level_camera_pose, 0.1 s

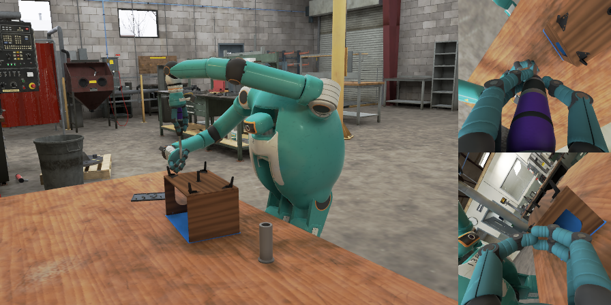R -203 380 1672, 37 -1 -93, -58 78 -24, 0, tips 0 -4 129, 12 4 130, -12 4 130. L -204 239 1673, 8 100 0, -32 2 -95, 18, tips 0 20 144, 12 -10 146, -12 -20 146. Base. Camera 1319, -1 20 98, 100 3 0
R449595668537499407442578476000t500500500i500500500m500500500 L449560668508600500468502405018t500500500i500500500m500500500 B500500500

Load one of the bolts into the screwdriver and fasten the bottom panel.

Rt500503499i500498498m500498498 L449560668508600500468503405003t500470485i500509497m500533481
